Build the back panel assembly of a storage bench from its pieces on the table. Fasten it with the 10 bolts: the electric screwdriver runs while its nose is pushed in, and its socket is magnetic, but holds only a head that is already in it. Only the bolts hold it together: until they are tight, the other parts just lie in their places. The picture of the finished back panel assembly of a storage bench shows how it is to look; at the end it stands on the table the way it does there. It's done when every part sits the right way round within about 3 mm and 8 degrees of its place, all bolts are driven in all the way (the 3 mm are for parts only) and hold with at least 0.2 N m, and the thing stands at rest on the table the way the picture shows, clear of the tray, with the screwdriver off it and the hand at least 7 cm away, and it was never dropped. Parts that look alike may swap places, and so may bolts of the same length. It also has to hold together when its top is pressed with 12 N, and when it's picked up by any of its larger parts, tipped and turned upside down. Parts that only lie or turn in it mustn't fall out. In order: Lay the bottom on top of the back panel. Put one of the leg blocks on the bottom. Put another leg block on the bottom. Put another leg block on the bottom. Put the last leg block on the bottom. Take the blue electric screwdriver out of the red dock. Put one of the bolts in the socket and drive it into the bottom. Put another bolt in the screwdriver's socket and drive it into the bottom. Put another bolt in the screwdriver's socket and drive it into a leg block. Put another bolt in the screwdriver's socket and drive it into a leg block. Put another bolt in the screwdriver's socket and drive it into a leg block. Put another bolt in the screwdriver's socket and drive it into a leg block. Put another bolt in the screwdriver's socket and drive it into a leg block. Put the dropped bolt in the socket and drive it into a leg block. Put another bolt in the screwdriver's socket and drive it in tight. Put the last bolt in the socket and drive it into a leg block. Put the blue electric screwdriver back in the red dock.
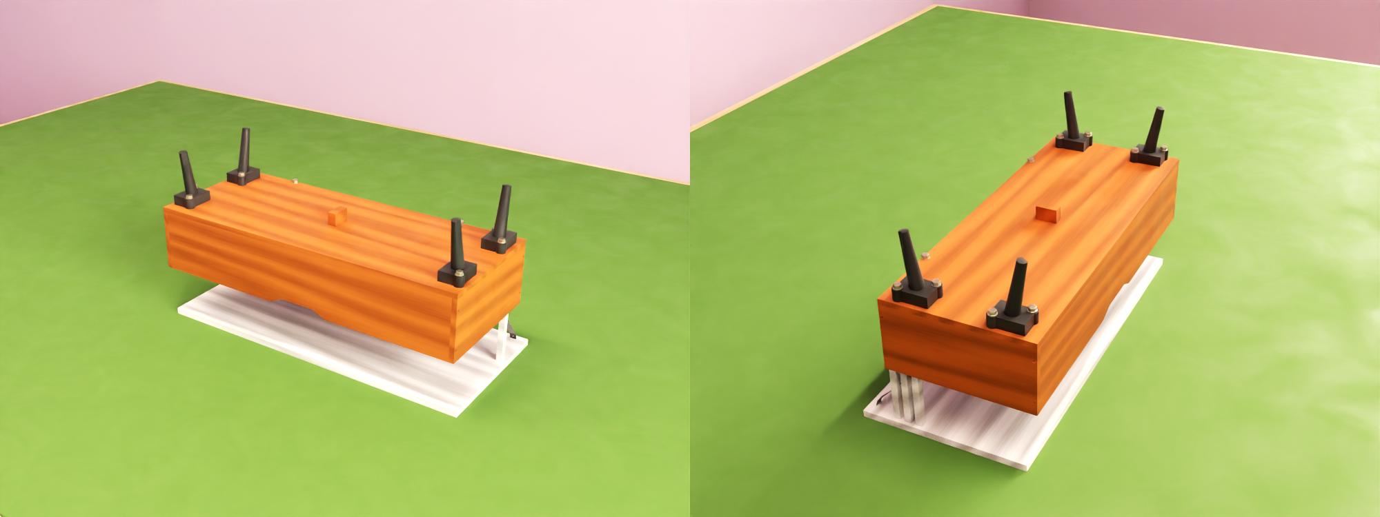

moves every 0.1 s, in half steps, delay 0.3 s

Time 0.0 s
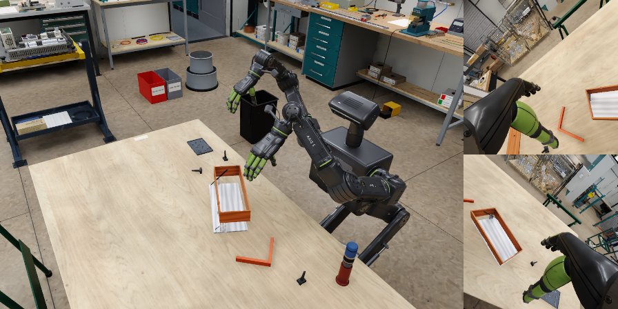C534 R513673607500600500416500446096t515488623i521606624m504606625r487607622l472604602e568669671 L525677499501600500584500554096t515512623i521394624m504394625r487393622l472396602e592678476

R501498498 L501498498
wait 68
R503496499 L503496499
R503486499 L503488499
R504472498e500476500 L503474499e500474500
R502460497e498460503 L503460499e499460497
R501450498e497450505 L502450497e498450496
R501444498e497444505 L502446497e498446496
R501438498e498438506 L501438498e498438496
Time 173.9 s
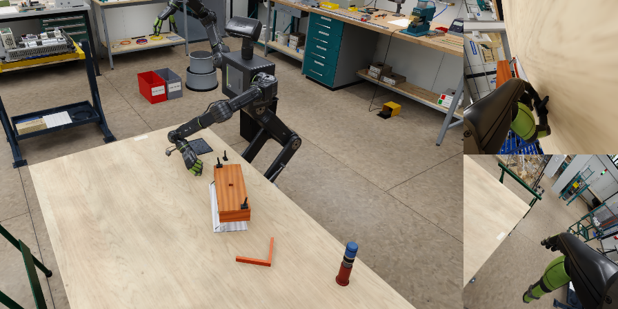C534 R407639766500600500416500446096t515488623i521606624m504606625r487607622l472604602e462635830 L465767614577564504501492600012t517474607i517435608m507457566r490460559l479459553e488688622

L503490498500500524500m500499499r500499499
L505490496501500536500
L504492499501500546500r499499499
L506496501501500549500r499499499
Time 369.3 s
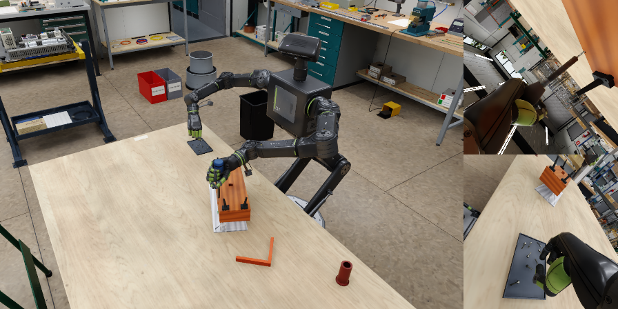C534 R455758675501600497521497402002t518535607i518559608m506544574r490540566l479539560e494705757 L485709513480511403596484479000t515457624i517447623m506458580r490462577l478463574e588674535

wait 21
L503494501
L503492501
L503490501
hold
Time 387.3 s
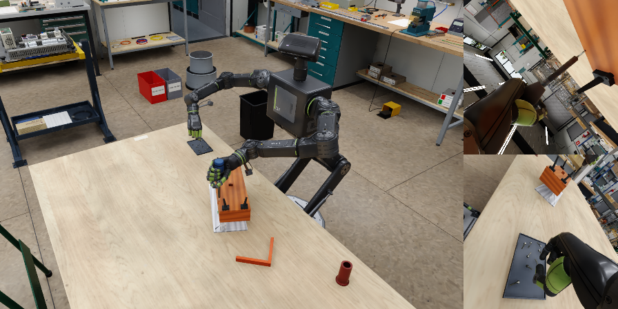C534 R455758675501600497521497402002t518535607i518559608m506544574r490540566l479539560e494705757 L486708513480511403596484479000t515457624i517447623m506458580r490462577l478463574e588674535

L502502499
hold
L503498501
hold
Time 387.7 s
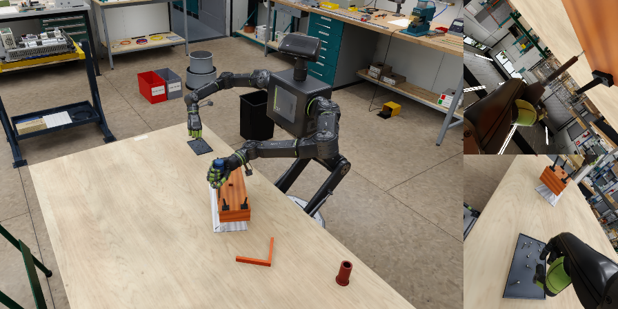C534 R455758675501600497521497402002t518535607i518559608m506544574r490540566l479539560e494705757 L486709513480511403596484479000t515457624i517447623m506458580r490462577l478463574e588675535

hold
hold
hold
hold
hold
hold
hold
hold
hold
hold
hold
hold
hold
hold
hold
hold
hold
hold
hold
hold
hold
hold
hold
hold
L503498501
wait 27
L503500501
L503502501
L503504501
L503506501
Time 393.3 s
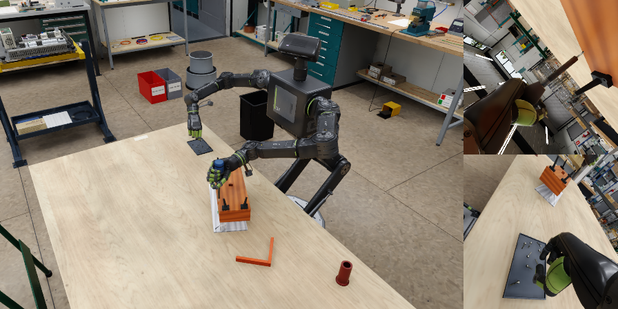C534 R455758675501600497521497402002t518535607i518559608m506544574r490540566l479539560e494705757 L486709513480511403596484479000t515457624i517447623m506458580r490462577l478463574e588675535

L503506501
L503504501
L503504501
hold
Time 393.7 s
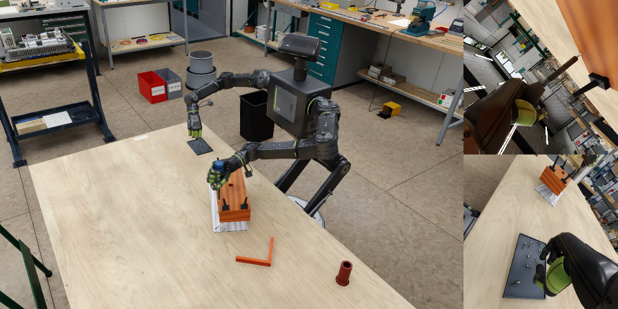C534 R455758675501600497521497402002t518535607i518559608m506544574r490540566l479539560e494705757 L486711513480511403596484479000t515457624i517447623m506458580r490462577l478463574e588676535

L500506500e496496500
L500508500
L503510501
hold
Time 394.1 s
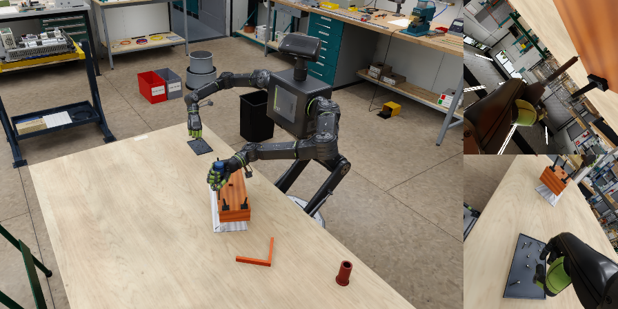C534 R455758676501600497521497402002t518535607i518559608m506544574r490540566l479539560e494705757 L486711513480511403596484479000t515457624i517447623m506458580r490462577l478463574e588676535

hold
hold
hold
L503506501
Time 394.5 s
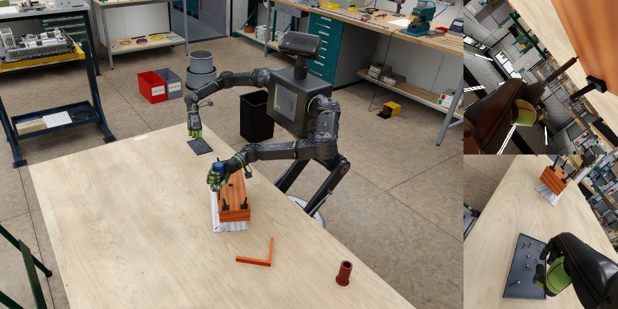C534 R455758675501600497521497402002t518535607i518559608m506544574r490540566l479539560e494704757 L486712513480512403596485479000t515457624i517447623m506458580r490462577l477463574e587676535

hold
hold
hold
hold
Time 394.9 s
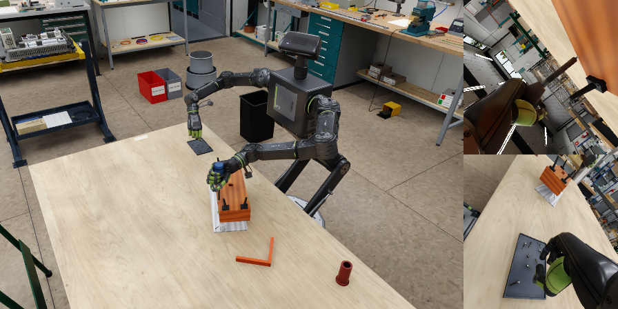C534 R455758676501600497521497402002t518535607i518559608m506544574r490540566l479539560e494704757 L486712513480512403596485479000t515457624i517447623m506458580r490462577l477463574e587676535

hold
L504506502
hold
hold
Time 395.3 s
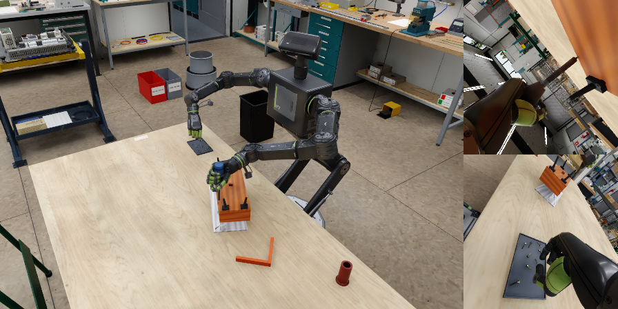C534 R455758675501600497521497402002t518535607i518559608m506544574r490540566l479539560e494704757 L486712513480512403596485479000t515457624i517447623m506458580r490462577l477463574e587676535

hold
L503506501
hold
hold
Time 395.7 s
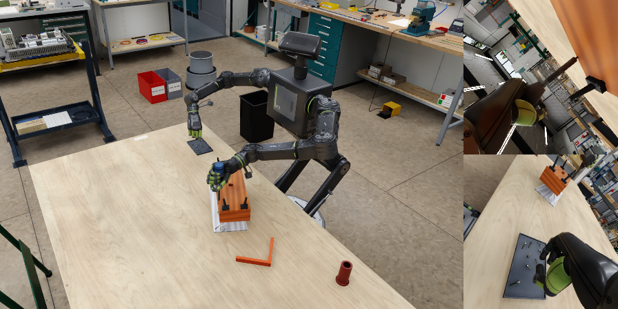C534 R455758675501600497521497402002t518535607i518559608m506544574r490540566l479539560e494704757 L486712513480512403596485479000t515457624i517447623m506458580r490462577l477463574e587676535

hold
hold
hold
hold
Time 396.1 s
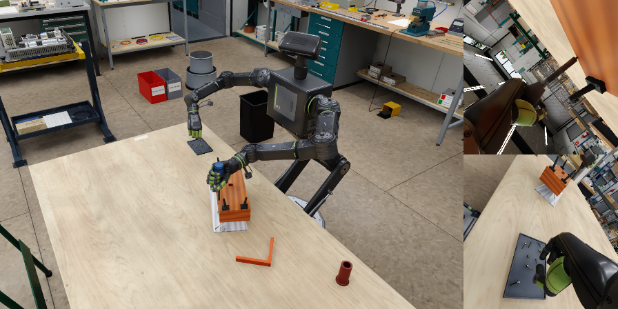C534 R455758676501600497521497402002t518535607i518559608m506544574r490540566l479539560e494704757 L486712513480512403596485479000t515457624i517447623m506458580r490462577l477463574e587676535

L503506501
hold
hold
hold
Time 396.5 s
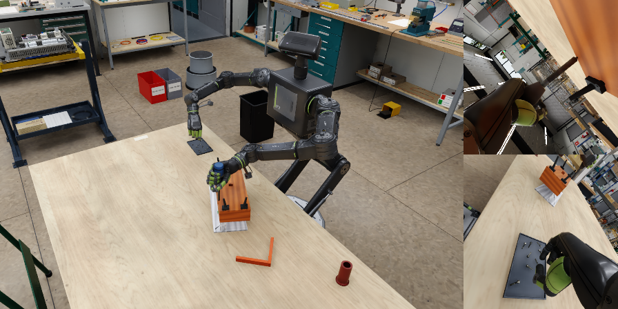C534 R455758676501600497521497402002t518535607i518559608m506544574r490540566l479539560e494704757 L486712513480512403596485479000t515457624i517447623m506458580r490462577l478463574e587676535

hold
L504506502
Lt502487495
L503506501
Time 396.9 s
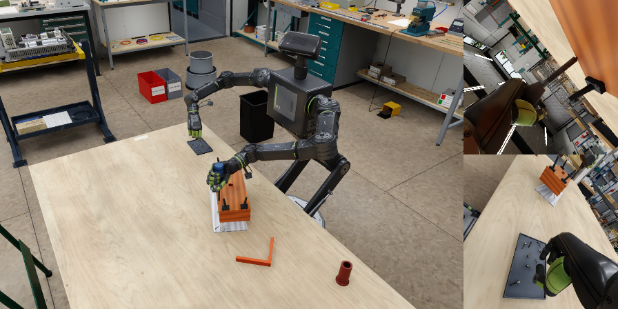C534 R455758676501600497521497402002t518535607i518559608m506544574r490540566l479539560e494704757 L485713513480512403596484479000t515457624i517447623m506458580r490462577l478463574e587676535

hold
hold
L503506501
hold
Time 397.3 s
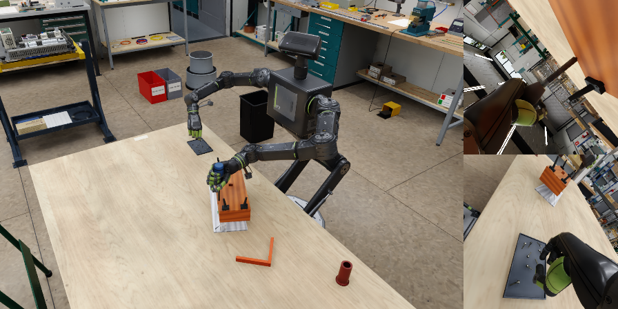C534 R455758675501600497521497402002t518535607i518559608m506544574r490540566l479539560e494704757 L485713513480512403596485479000t515457624i517447623m506458580r490462577l477463574e587676535

L504506502
hold
hold
L503506501
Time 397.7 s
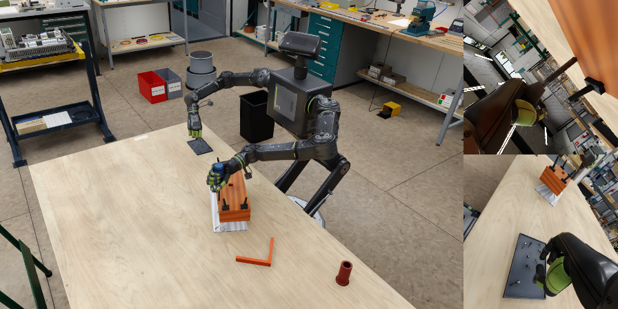C534 R455758676501600497521497402002t518535607i518559608m506544574r490540566l479539560e494704757 L485713513480512403596484479000t516457624i517447623m506458580r490462577l477463574e587676535

hold
hold
hold
hold
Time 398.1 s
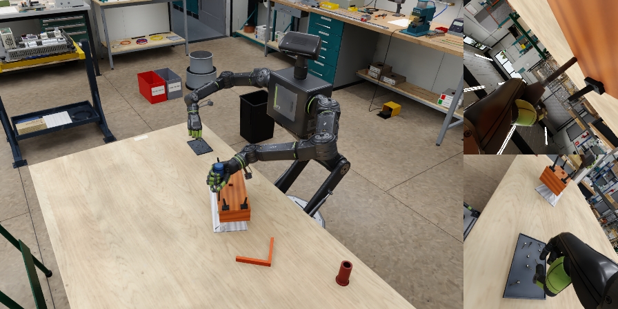C534 R455758675501600497521497402002t518535607i518559608m506544574r490540566l479539560e494704757 L485713513480512403596484479000t516457624i517447623m506458580r490462577l477463574e587677535

hold
hold
L503506501
hold
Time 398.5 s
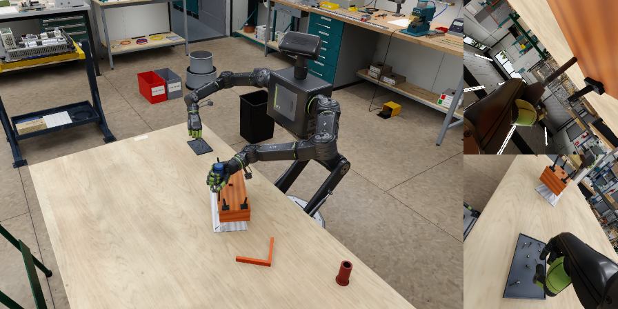C534 R455758675501600497521497402002t518535607i518559608m506544574r490540566l479539560e494704757 L485713513480512403596484479000t516457624i517447623m506458580r490462577l478463574e587677535

hold
hold
L503506501
hold
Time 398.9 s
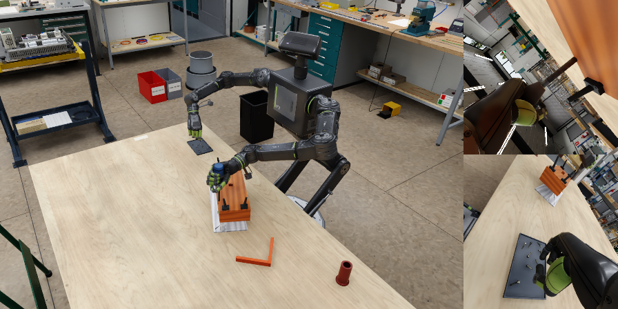C534 R455758676501600497521497402002t518535607i518559608m506544574r490540566l479539560e494704757 L485713513480512403596484478000t516457624i517447623m506458580r490462577l477463574e587677535

hold
hold
L504508502
hold
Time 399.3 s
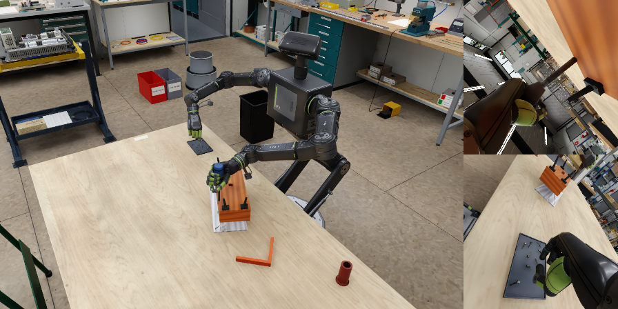C534 R455758676501600497521497402002t518535607i518559608m506544574r490540566l479539560e494704757 L485713513480512403596484479000t516457624i517447623m506458580r490462577l477464574e587677535

L503506501
hold
hold
hold
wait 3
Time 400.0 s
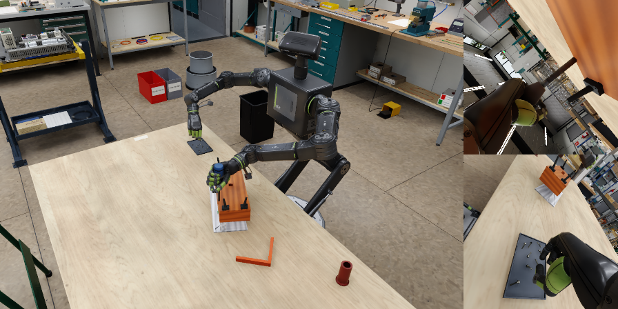C534 R455758675501600497521497402002t518535607i518559608m506544574r490540566l479539560e494704757 L485713513480512403596484478000t516457624i517447623m506458580r490462577l477464574e587677535

hold
hold
hold
Lt501487495
hold
hold
hold
hold
hold
hold
hold
hold
hold
hold
hold
hold
hold
hold
hold
hold
hold
Lt502487495
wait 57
Lt501487495
hold
hold
hold
hold
hold
hold
hold
hold
hold
hold
hold
hold
hold
hold
hold
Lt502487495
hold
hold
hold
hold
hold
hold
hold
hold
hold
hold
hold
hold
hold
hold
hold
hold
hold
hold
hold
hold
hold
hold
hold
hold
hold
hold
R502500499
R500514500498498501500 L504502502
R500528500 L503500501
R500534500500498500500 L503498501
R498536501500496500500 L504496500500500500500
R501530502 L505498497504500500500
R503520501 L504502491510498501500
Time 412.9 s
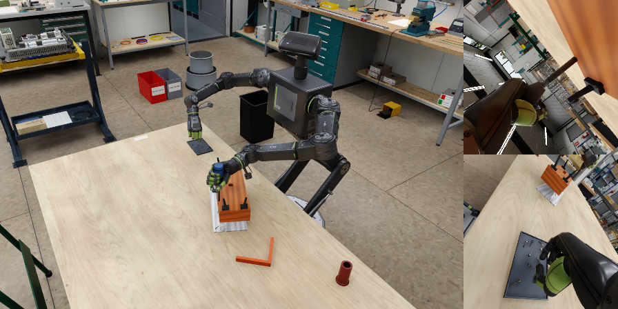C534 R454761675501600496522496403002t518535607i518559608m506544574r490540566l479539560e494706756 L485713513480512403596484478000t516457624i517447623m506458580r490462577l477464574e587677535

R503508501 L505504485517498501500
L505508481523498500500
L505510478526498501500
R502498499 L505512478529496501500
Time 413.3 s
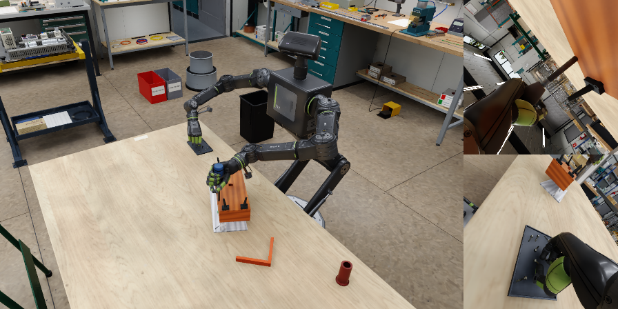C534 R454768676501600496524496403002t518535607i518559608m506544574r490540566l479539560e494709755 L486714511481518403597486478000t516457624i517447623m506458580r490462577l477464574e588676535

L505514478531496500500
L505514481529498501500t501487495
L504512488523498500500
L505508492519498500500
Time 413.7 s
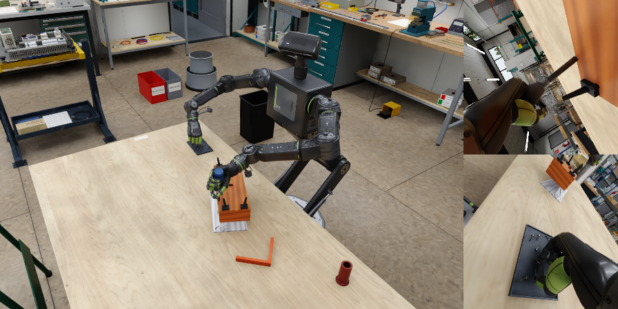C534 R454769676501600496524496403002t518535607i518559608m506544574r490540566l479539560e494709754 L486717507483534407597490478000t516457624i517447623m506458580r490462577l477464574e590676534

L502502496512500500500
L502496499
L503492501503500501500
L503488501
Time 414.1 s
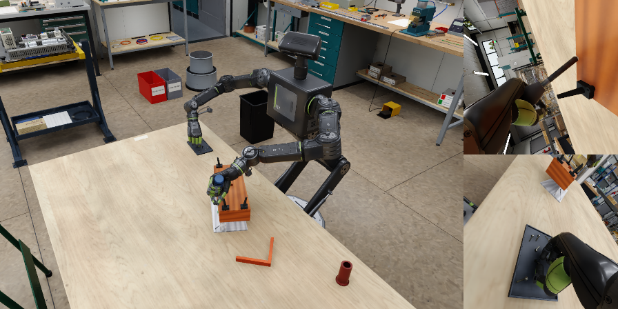C534 R454769675501600496524496403002t518535607i518559608m506544574r490540566l479539560e494709754 L487720504485550415598494479000t515457624i517447623m506458580r490462577l477464574e591675534

L502486499
L503488498
hold
hold
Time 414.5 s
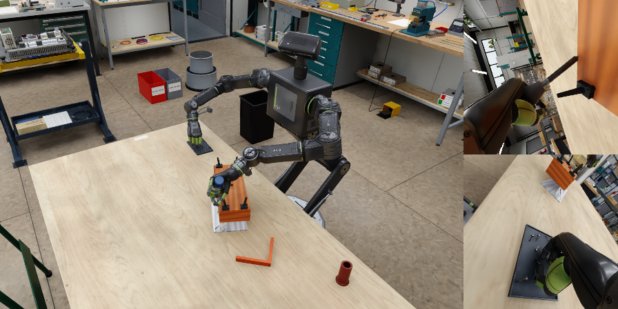C534 R454769675501600496524496403002t518535607i518559608m506544574r490540566l479539560e494709755 L487720503485552416598494479000t515457624i517447623m506458580r490462577l478464574e591675534

hold
hold
hold
hold
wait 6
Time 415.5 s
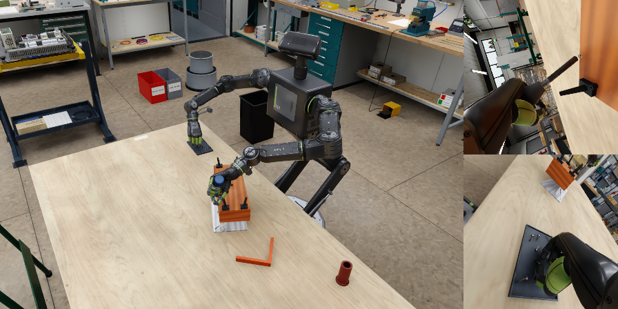C534 R454769675501600496524496403002t518535607i518559608m506544574r490540566l479539560e494709755 L487719503485552416598494479000t515457624i517447623m506458580r490462577l478464574e592674534

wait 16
R503500501
hold
R501502502
hold
R503500501 L501496502
R503500501
hold
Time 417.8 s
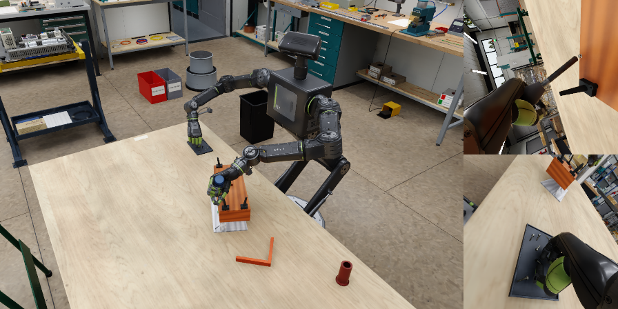C534 R454769676501600496524496403002t518535607i518559608m506544574r490540566l479539560e494710754 L487719503485552416598494479000t515457624i517447623m506458580r490462577l478464574e592674534

R502502499
hold
R503500501
Rt500502500i500497500
Rt500504500i500495500
R501500502
Ri501495500
Ri501496500
Rt500502500
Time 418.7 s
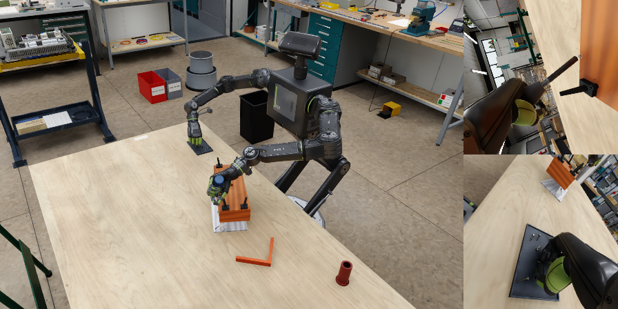C534 R454769675501600496524496403000t517537606i519556608m506544574r490540566l479539560e494710754 L487719503485552416598494479000t515457624i517447623m506458580r490462577l478464574e591674534

Rt500498500i499500500
Rt500501499i500498499m500500499r500500499l500501499
Rt500503498i500496498m500500497r500500497l501500497
hold
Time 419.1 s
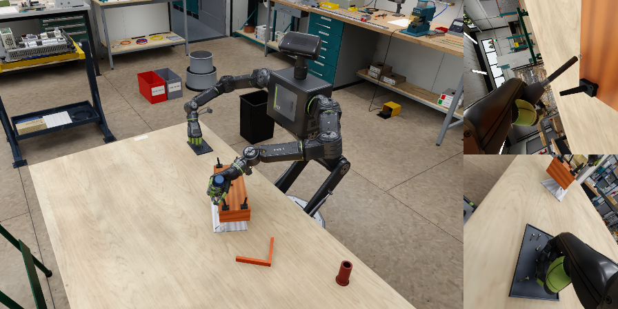C534 R454769675501600496524496403000t518539606i520553608m506544574r490540566l479539560e494710754 L487719503485552416598494479000t515457624i517447623m506458580r490462577l478464574e591674534

Rm500500497r500500497l501500497
Rt501504498m500500497r500500497l501500497e514536492
Rm500500497 Le498494501
Rt501503499m500500497r500500497l500500498 Lt502487495
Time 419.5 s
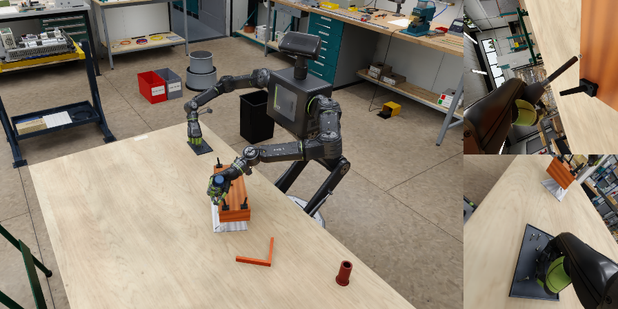C534 R454770675501600496524496403000t517539606i519552607m506544571r490540563l479539557e494710754 L487719503485552416598494479000t515457624i517447623m506458580r490462577l478464574e591674534

Rm500500497l500501498
Rm500500497r500501498
Rl500501499
Rr500502499l500501499
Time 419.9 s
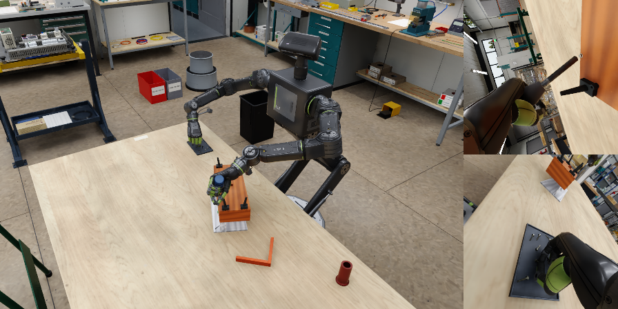C534 R454769675501600496524496403000t518539605i519552607m506544568r490540560l479539554e496714753 L487719503485552416598495479000t515457624i517447623m506458580r490462577l478464574e591674534

hold
hold
hold
hold
hold
hold
hold
hold
hold
Lt501487495
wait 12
R503496501 L501492502
R503484501 L501474502
R502470499500502500500 L501454509499502503500
R502464492499508491500t500503499i501496497m500501500 L502438529498506504500
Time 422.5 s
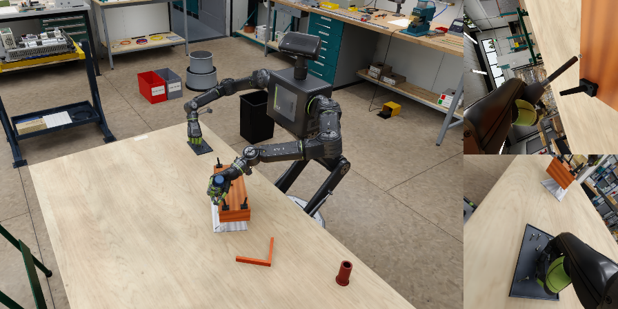C534 R454769675501600496524496403000t518539605i519552607m506544566r490542558l479541553e496714753 L487719503485552416598494479000t515457624i517447623m506458580r490462577l478464574e591674534

R505464485499514479500m500501499r500501499 L499436552497508507500
R506472480500520472500m500501498l500501499 L497444572495510510500e507482500
R507480477497524469500r500501498 L495458585493512511500
R509484476495524468500m500500498l500501499 L496466589491514512500
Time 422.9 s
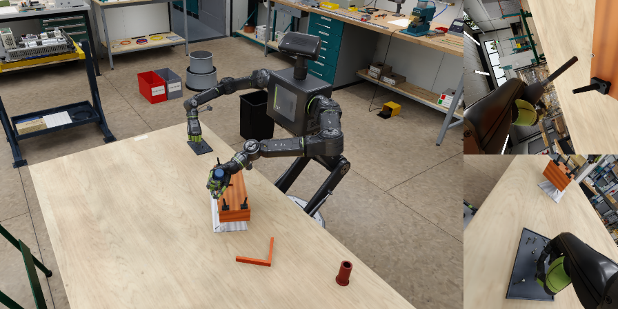C534 R454765675504600496521496402000t518539606i519552607m506544566r490542558l479541553e495713754 L486711505482551416597496477000t515457624i517447623m506458580r490462577l478464574e593671534

R510484475494526466500 L496474594492516514500
R510486475492526467500 L499476594492516514500e489502502
R509488476490524468500 L500478596492516514500
R510488475489524470500 L500482596492514514500
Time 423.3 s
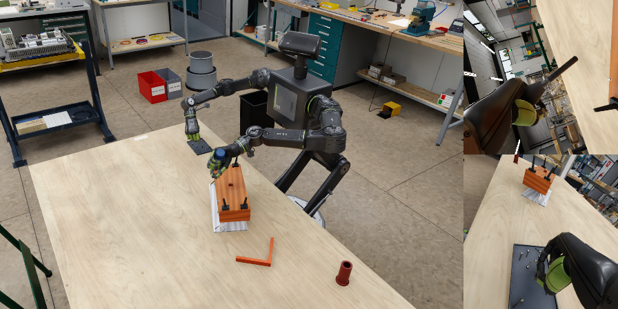C534 R457760669526596492503491400000t518539606i519552607m506545564r490543557l478542552e493714750 L485701523470543415595502468000t515457624i517447623m506458580r490462577l478464574e594669534

R512490477489524470500 L499486594494514513500
R512490477487526471500 L498488597492516514500e465506507
R513492476485526472500 L500490596492516514500
R513490476482524471500 L500494596492514514500
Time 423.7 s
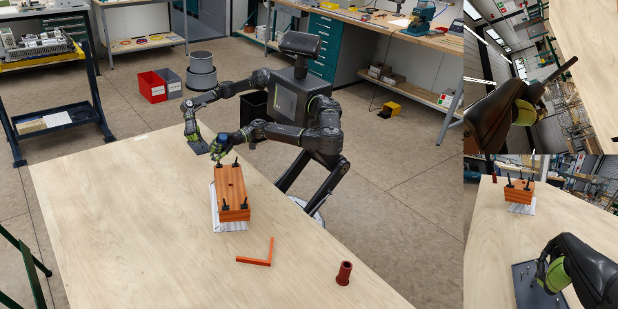C534 R459757663546586478481486403000t518539606i519552607m506545563r490543556l478542551e494717748 L483697544456533417590510457000t515457624i517447623m506458580r490462577l478464574e591670534

R515490475481524472500 L498498597495514515500e445516517
R515490475480524475500 L498502597495516515500
R515488475480524475500 L498506597492516514500
R517488473478524476500 L496508594494514513500e437526531
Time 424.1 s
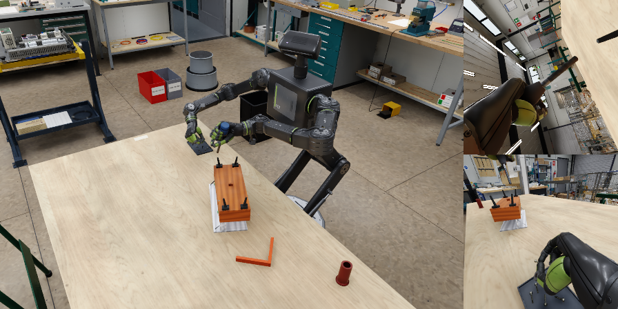C534 R462754656559568457456482412000t518539606i519552607m506545563r490543556l478542551e499722749 L482695569442521422581517444000t515457624i517447623m506458580r490462577l478464574e579674538

R517488473478524479500 L495508592495514515500
R518488472478524479500 L496510594493514516500e436530541
R518484472476524480500 L493512593495514515500
R519484470477522481500 L489522593497514514500e438536552
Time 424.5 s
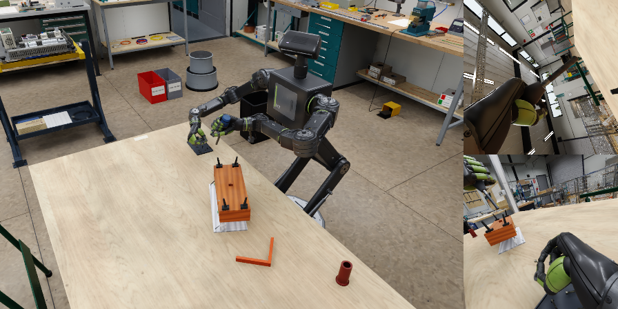C534 R465752650561550438439479423000t518539606i519552607m506545563r490543556l478542551e504727750 L480696588432512427573522435000t515457624i517447623m506458580r490462577l478464574e569678542

R520482471478520483500 L488532589496514512500
R520478479482516490500 L488536573495510510500
R518474484487512494500 L488538554498508508500e468534543
R516476488 L489534532
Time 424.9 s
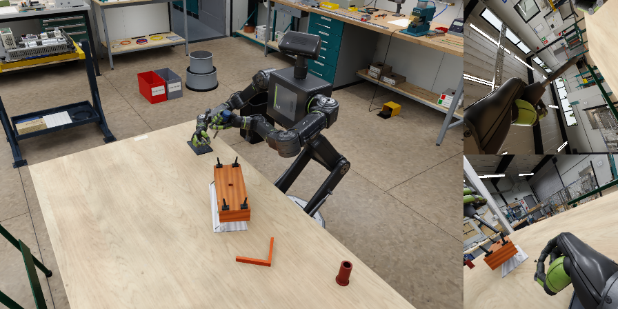C534 R468748644554528421424478440000t518539606i519552607m506545563r490543556l478542551e513735749 L478699609424500435563527427000t515457624i517447623m506458580r490462577l478464574e554686553

R512480493e494490509 L492524514500502500500
R507488496 L498512504
hold
hold
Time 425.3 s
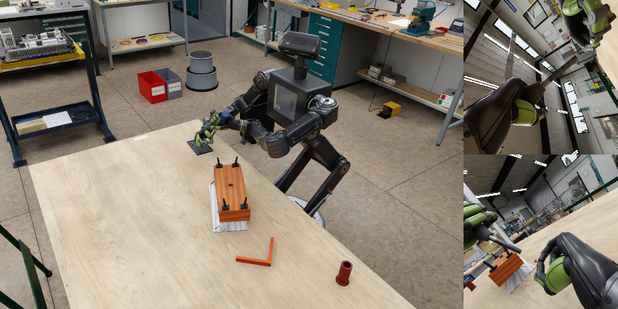C534 R472743639548517414417477449000t518539606i519552607m506545563r490543556l478542551e518738749 L474708622421493439556529423000t515457624i517447623m506458580r490462576l478464574e547695563

hold
hold
hold
hold
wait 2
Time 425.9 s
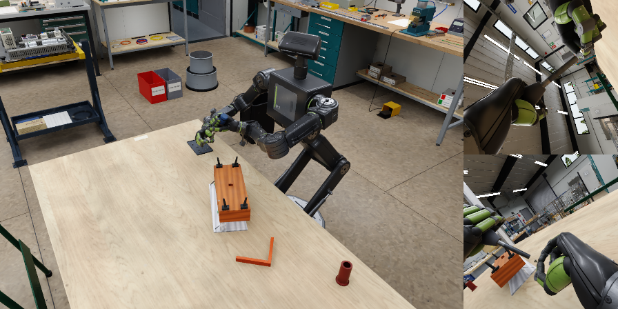C534 R472742639548517414417477449000t518539606i519552607m506545563r490543556l478542551e518737749 L474709622420493440556529422000t516457624i517447623m506458580r490462576l478464574e547695563

hold
hold
hold
hold
hold
hold
hold
Lt502487495
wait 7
R502494496
R503490493
R503490493
R502490496
hold
hold
hold
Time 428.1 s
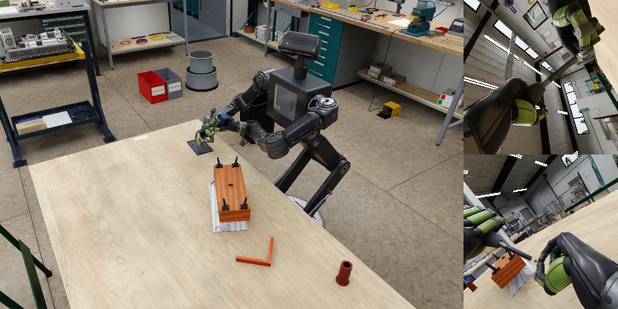C534 R472741638548517414417477449000t518539606i519552607m506545563r490543556l478542551e517737749 L474709622420493440556529423000t516457624i517447623m506458580r490462576l478464574e547695563

hold
hold
hold
hold
hold
hold
hold
Lt501487495
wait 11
Ri501495497
hold
hold
hold
